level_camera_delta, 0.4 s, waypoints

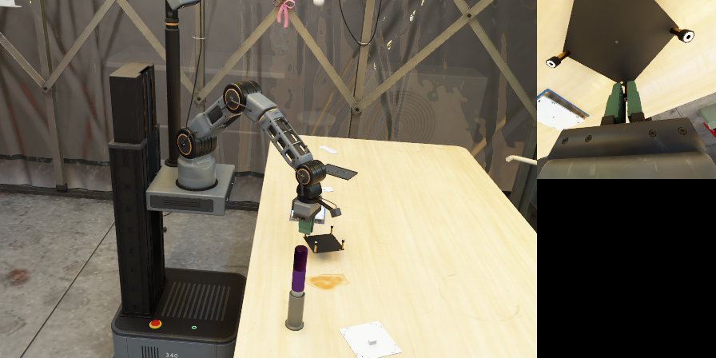R 158 784 1369, 0 100 -1, -49 0 -87, 7. Base. Camera 1613, 2 41 91, 100 -5 0

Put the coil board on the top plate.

R488491585500439501493
